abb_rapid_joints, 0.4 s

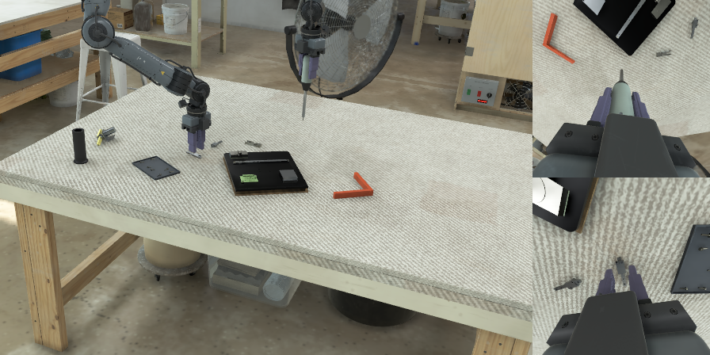R joints 7 14 -61 73 -28 -61 76, 246 -41 798, 0 0 -100, 17 -99 0, 28. L joints 87 43 -117 98 -62 -7 54, 459 258 1071, 0 1 -100, -100 0 0, 35. Torso joints 681. Base. Camera 1823 -1162 1663, -66 61 -45, 66 75 6
T_ROB_R: MoveAbsJ [7.0,14.2,-61.0,72.9,-27.5,-61.0,76.0], vmax, fine, tool0;
T_ROB_R: g_MoveTo 27.6;
T_ROB_L: MoveAbsJ [86.6,42.6,-116.7,97.9,-61.9,-6.6,54.2], vmax, fine, tool0;
T_ROB_L: g_MoveTo 34.9;
Set_torso [681.1];
Set_base [0.0,0.0,0.0];

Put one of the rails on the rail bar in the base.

T_ROB_R: MoveAbsJ [8.5,12.0,-62.8,66.9,-24.9,-57.9,74.4], vmax, fine, tool0;
T_ROB_R: g_MoveTo 25.2;
T_ROB_L: MoveAbsJ [86.8,42.7,-116.7,97.9,-62.0,-6.3,54.1], vmax, fine, tool0;
T_ROB_L: g_MoveTo 0.4;
Set_base [0.0,-0.1,0.0];
